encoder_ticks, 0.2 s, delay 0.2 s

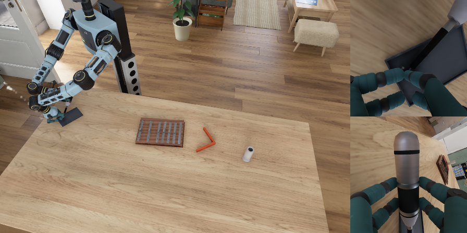R joints 51 -5 -51 36 98 -98 -78, 405 88 67, -66 62 -42, 6 61 79, 26, tips 18 -22 130, 19 20 131, -19 21 131, -19 -21 130. L joints 70 19 -84 47 87 -91 3, 526 169 19, -31 -4 -95, -87 42 26, 0, tips 1 -1 133, 19 -13 105, -19 -13 106, -19 13 106. Torso joints 669. Base. Camera 628 1368 1166, -44 -46 -77, -72 70 -1
2633,1994,1464,2456,3168,934,1165,26,18,-22,130,19,20,131,-19,21,131,-19,-21,130,2842,2260,1087,2584,3041,1016,2085,0,1,-1,133,19,-13,105,-19,-13,106,-19,13,106,669,0,0,2048

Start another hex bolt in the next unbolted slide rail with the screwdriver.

2653,1972,1464,2402,3167,927,1147,11,18,-1,122,19,-11,115,-18,-12,114,-18,12,114,2836,2255,1084,2573,3038,1022,2080,0,1,-1,132,19,-13,105,-19,-13,106,-19,13,106,669,0,0,2048
